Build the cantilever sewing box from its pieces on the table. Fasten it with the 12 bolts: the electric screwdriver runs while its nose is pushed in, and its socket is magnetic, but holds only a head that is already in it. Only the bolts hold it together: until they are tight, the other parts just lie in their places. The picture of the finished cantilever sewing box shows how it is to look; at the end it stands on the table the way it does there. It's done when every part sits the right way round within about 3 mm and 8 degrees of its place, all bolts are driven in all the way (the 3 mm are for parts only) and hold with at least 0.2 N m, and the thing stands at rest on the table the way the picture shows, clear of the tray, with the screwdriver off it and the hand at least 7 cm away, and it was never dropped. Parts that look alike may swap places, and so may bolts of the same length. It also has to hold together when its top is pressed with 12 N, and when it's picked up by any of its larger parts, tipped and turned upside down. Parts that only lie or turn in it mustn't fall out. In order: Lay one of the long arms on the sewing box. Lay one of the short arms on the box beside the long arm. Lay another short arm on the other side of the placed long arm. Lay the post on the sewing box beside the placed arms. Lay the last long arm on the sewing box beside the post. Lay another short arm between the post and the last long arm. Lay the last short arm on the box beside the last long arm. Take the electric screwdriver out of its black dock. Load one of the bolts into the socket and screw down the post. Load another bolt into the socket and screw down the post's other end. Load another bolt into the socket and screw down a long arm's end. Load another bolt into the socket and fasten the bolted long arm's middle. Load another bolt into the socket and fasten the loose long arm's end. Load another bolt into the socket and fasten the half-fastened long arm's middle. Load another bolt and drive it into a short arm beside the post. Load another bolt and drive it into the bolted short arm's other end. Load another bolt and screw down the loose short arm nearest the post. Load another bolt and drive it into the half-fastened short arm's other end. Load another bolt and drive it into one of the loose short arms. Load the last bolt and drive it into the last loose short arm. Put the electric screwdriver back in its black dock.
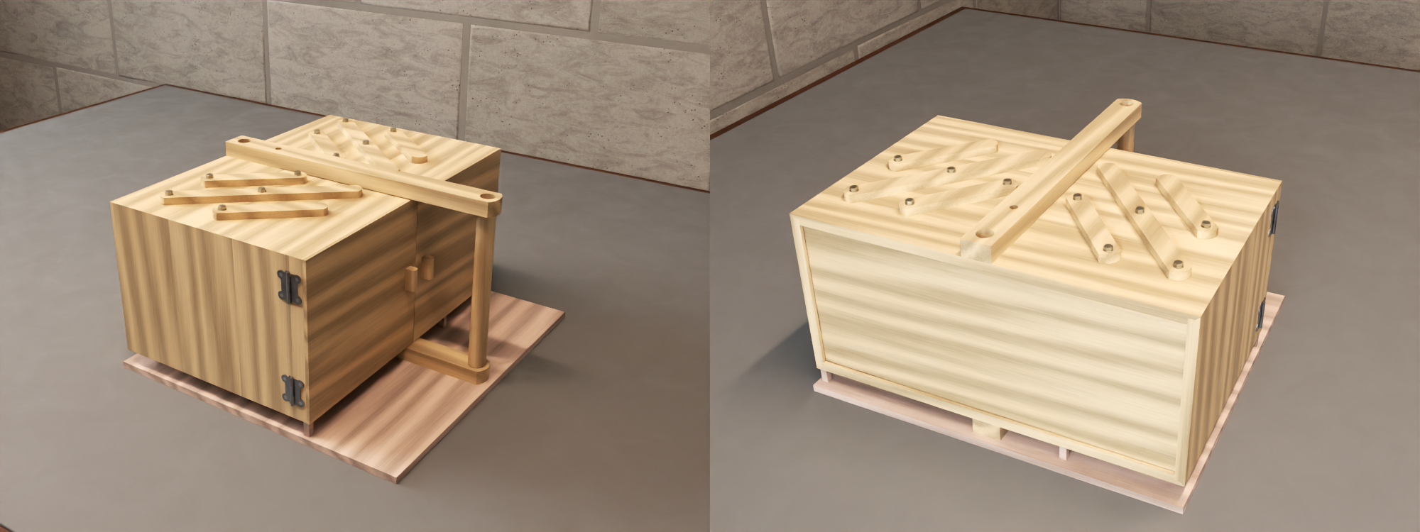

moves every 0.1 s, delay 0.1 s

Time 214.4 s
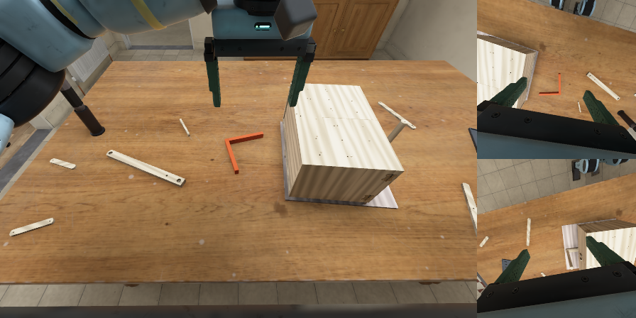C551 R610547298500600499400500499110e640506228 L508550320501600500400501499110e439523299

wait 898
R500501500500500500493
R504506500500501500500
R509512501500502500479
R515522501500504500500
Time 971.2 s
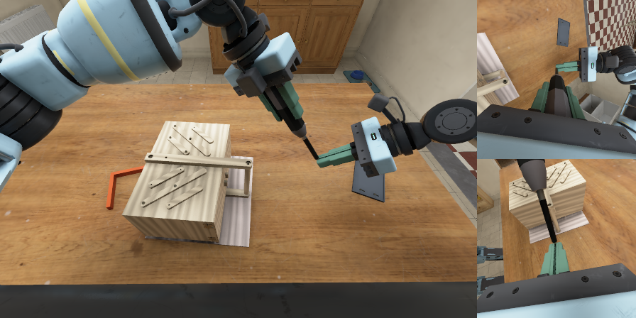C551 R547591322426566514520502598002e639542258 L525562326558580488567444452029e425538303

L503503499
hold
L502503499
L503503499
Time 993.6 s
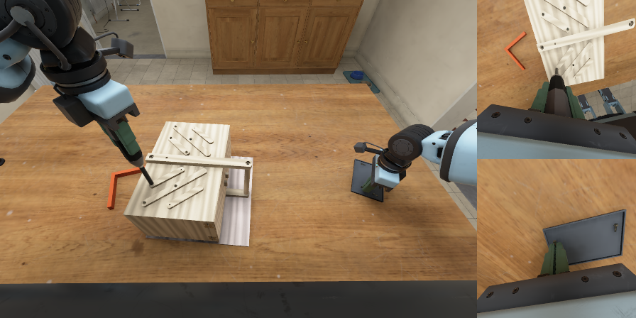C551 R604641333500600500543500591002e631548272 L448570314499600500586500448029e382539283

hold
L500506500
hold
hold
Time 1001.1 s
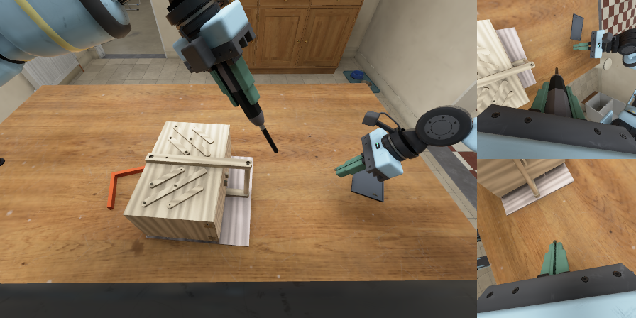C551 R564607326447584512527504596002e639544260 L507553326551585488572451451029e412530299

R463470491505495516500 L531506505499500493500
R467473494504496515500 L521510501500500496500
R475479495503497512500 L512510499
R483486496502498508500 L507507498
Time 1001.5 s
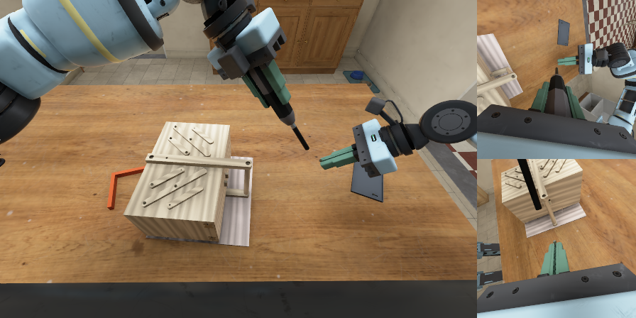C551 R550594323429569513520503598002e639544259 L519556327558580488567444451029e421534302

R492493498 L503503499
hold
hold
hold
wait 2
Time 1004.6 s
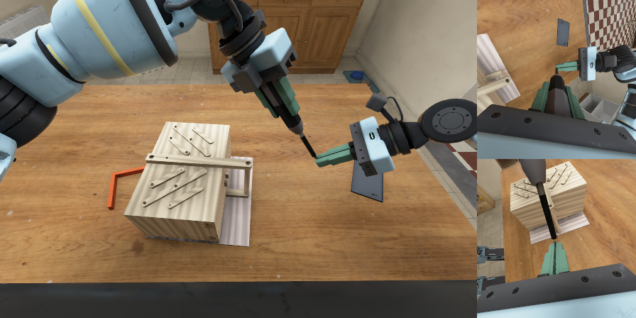C551 R547591322425565513519503598002e639544259 L523561327558580488567444451029e424537303

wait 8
L500499500
hold
hold
hold
hold
hold
L502500499
L504502499
L505504499
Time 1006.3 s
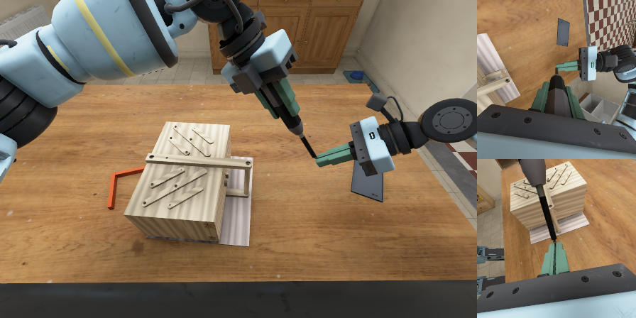C551 R547591322425565513519503598002e639544259 L524561327558580488567444451029e424537303

L504504499
R499498500501500501500 L503504499
R498498500
L502503499
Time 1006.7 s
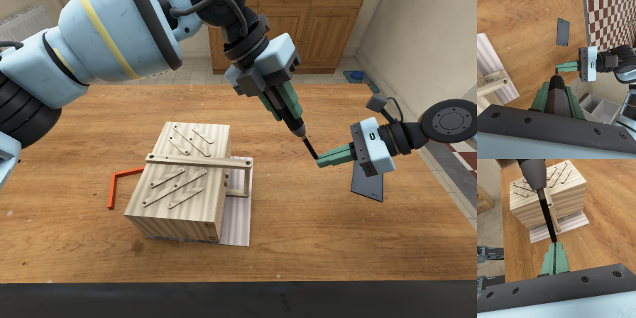C551 R547592322426566513519503598002e639544259 L525562326558580488567444451029e425537303

L503503499
hold
L503503499
L502503499
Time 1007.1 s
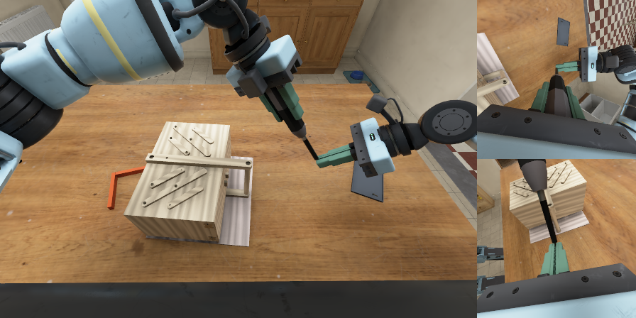C551 R547592322426566513519502598001e639545259 L525563326558581488567444451029e426538303

L502504499
hold
L503503500
L503503499
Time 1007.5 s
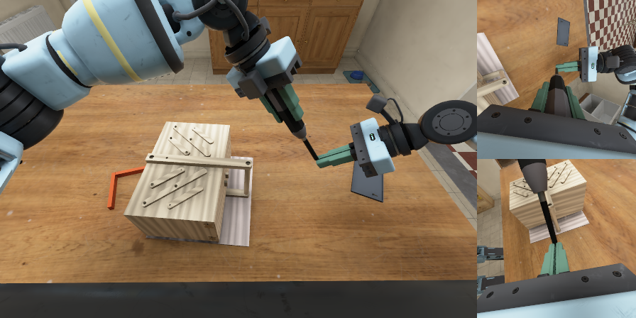C551 R547592322426566513520502598002e639545259 L525563326558580488567444451029e425538303

L503503499
L503503499
L503503499500500499500
L503504499
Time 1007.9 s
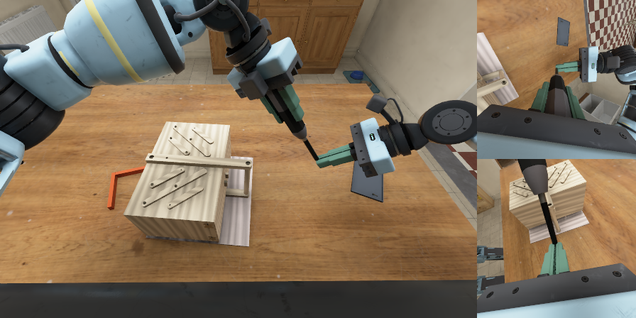C551 R547592322426566513520502598002e639545259 L526564326558580488567444451029e426538303

hold
L501500500
L499498500
hold
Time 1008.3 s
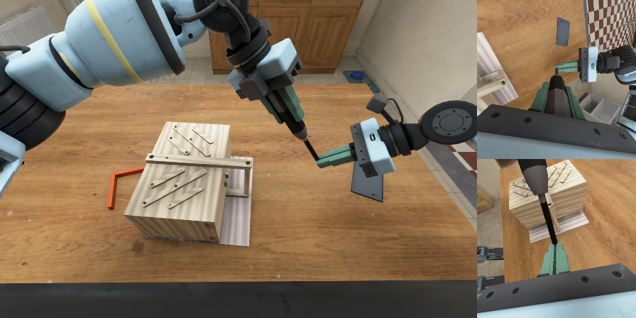C551 R547592322426566513520502598002e639545258 L526564326559580487567444452029e426538303

hold
hold
hold
Le504513501
hold
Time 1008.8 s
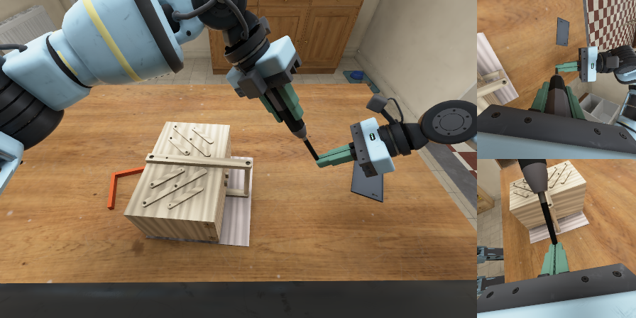C551 R547592322426566513520502598001e639545259 L525563326559580487567444452029e425538303

hold
hold
hold
hold
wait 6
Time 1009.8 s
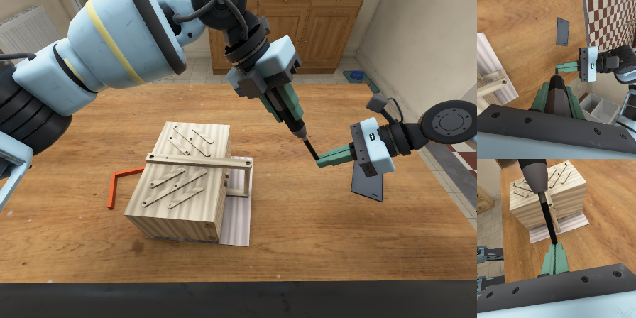C551 R547592322426566513520502598001e639545259 L525563327559580487567444452029e426541304

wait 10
R498497500500500501517
R498498500
hold
hold
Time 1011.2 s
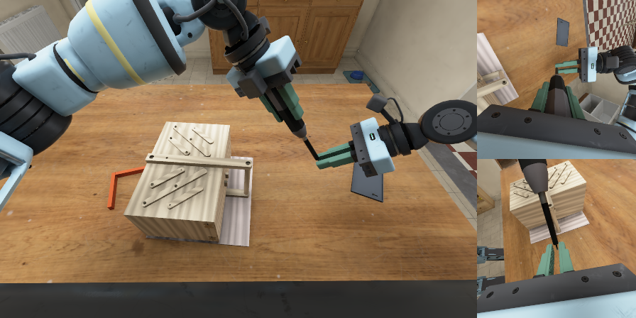C551 R547592322426565513520503598011e639545259 L525563327559580488567444452029e426541304

hold
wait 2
L498497500
L497495501
R503497499 L494492501
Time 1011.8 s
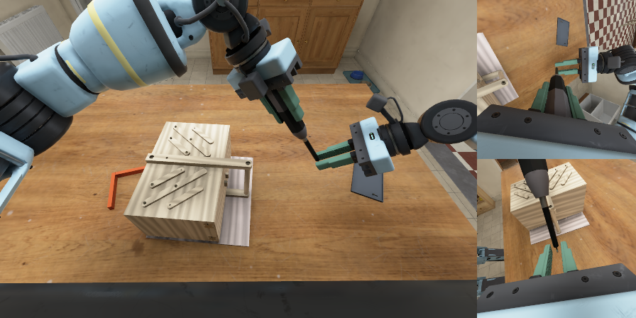C551 R546592322425565513520502598018e639545259 L526563326559580488567444451029e426541304

R506495499 L492489502
R509492498 L489486502
R513491498500500499503 L487485503500500501500
R518496499499500497500 L480487502501500504500
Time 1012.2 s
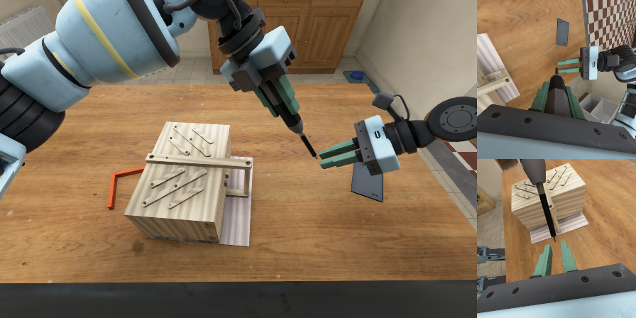C551 R549590322425565513520502598018e640544257 L522559327559580488567444451029e424540303

R523504500498501494495 L471492500502500508500
R531515502497502490500 L460496498502499512500
R539526503496504486497e502496495 L451498497503499515500
R542532504495504484500 L447499497504500517500
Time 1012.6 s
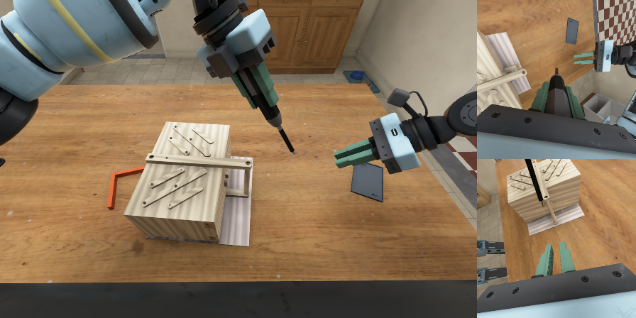C551 R559591322431571513521503598014e642543253 L510556327549586490573453451029e418534302

R542532506495504483500 L446499498503500518500
R542532506495504483500 L446499497503500518500
R542532505495504483500 L446498496504500518500
R542533505495504483500 L448498496504500517500e478485487
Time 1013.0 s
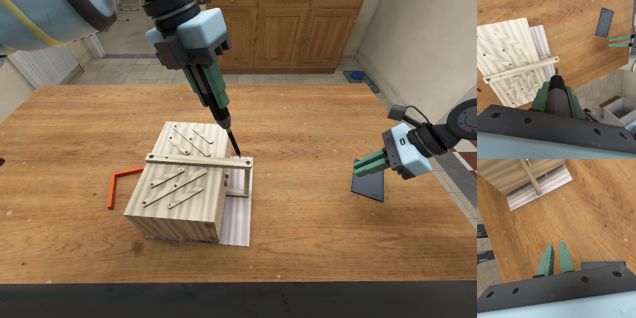C551 R577604324451587511528504596011e642543252 L487555326526596495582475449029e408528297

R542533504495504483503 L451499498503500515500e479481485
R542532505496504483500 L461505499502500512500e482484487
R543532504495505482500 L474511499501500508500
R542532503495504483495 L487514499500500505500
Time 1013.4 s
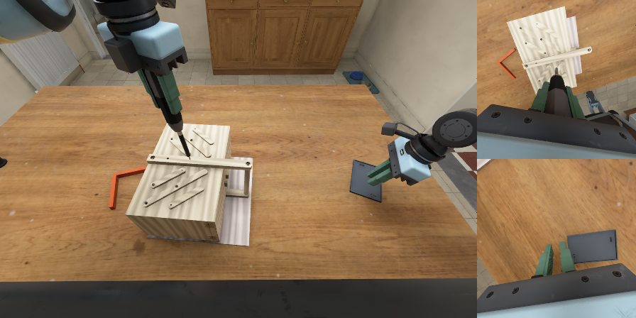C551 R595619327474596507535503594014e641544256 L467556325504600500586496448029e399522292

R538526506497504485500e493501513 L496507500
R528529503497503489500 L499508499
R517526502498502493505
R509522500499501496500
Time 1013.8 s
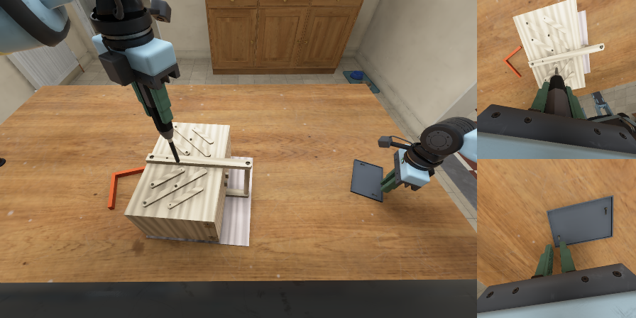C551 R611632329496600501540501591014e638546261 L463561325500600500586500448029e397523291

R504514501500500498500
R501508500
L500499500
hold
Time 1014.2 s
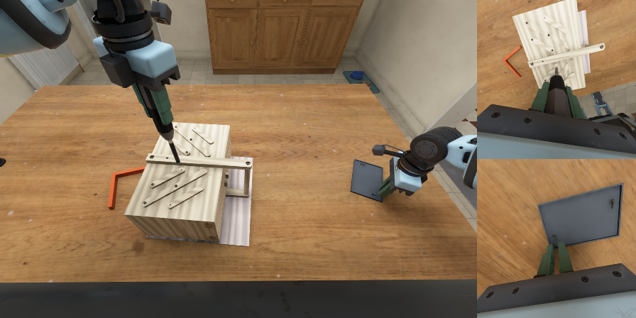C551 R614639329500600500541500591009e636549264 L463561325500600500586500448029e397523291

R500500500
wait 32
R500501500 L500500500
R500504501 L500505501
R500507501500499500500 L499511502
